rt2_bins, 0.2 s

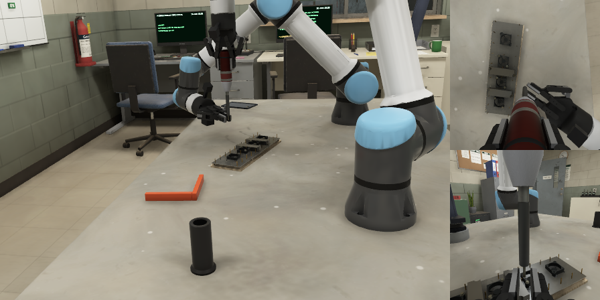R 499 -57 108, -70 70 -10, 71 71 -1, 12. L 481 -39 290, 0 -1 -100, 98 -17 0, 36. Camera 209 1367 463, 19 -93 -31, -98 -18 -5

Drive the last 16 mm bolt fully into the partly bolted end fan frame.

0 136 119 130 128 128 128 219 127 129 132 128 128 128 175
